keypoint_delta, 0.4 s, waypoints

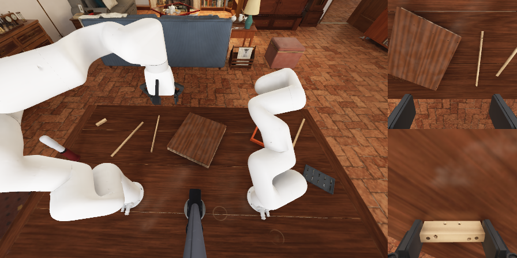R 478 773 712, 0 100 0, -81 0 -59, 71. L -125 418 457, 0 100 0, -100 0 3, 89. Camera 799, 0 81 59, 100 0 0

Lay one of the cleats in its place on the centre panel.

R500494500492500496508500504 L501501500503499498493501502
